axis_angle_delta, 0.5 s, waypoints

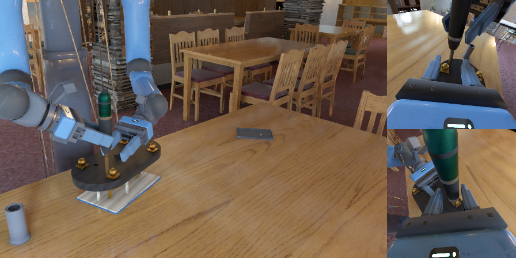R 528 -110 220, 10 85 -51, 99 -14 -4, 44. L 506 -75 158, 47 -83 -30, -86 -50 4, 50. Base. Camera 1291 -403 573, -74 55 -38, 58 81 3

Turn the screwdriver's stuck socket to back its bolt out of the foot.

right position: 0.1 0.1 -0.2; rotation: 0.69 0.73 0.00 1.5
left position: 0.0 0.0 0.0; rotation: -0.52 0.80 0.29 0.1
base: 0.0 0.0 0.0
